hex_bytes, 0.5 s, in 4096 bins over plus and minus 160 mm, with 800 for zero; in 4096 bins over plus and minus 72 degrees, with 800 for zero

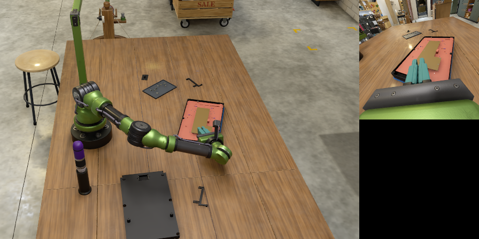R 121 1072 1322, -29 24 93, 95 -2 30, 6. Camera 1902, 2 61 79, 100 -3 0

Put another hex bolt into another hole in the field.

7707F78078058017F6FFF
